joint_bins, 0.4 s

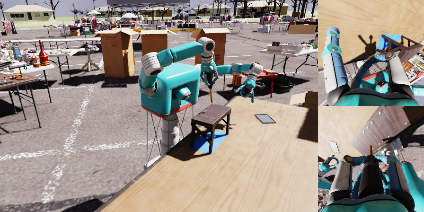R joints 124 60 -80 94 -48 88 54, 415 -120 376, -1 27 -96, -99 -16 -4, 28, tips 0 -20 122, 21 0 123, 0 21 122, -20 0 122. L joints 63 75 -42 104 -63 80 18, 454 257 191, -1 -56 -83, 91 -34 22, 0, tips 0 5 111, 84 0 117, 0 -6 111, -85 0 117. Torso joints 339. Base. Camera 1069 -1144 722, -67 64 -38, 70 71 -2

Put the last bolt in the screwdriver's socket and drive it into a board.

122 100 143 110 135 87 139 25 128 128 128 128 128 128 128 128 128 128 128 128 104 131 146 144 174 81 175 1 128 128 128 128 128 128 128 127 129 128 128 128 128 128 128 128
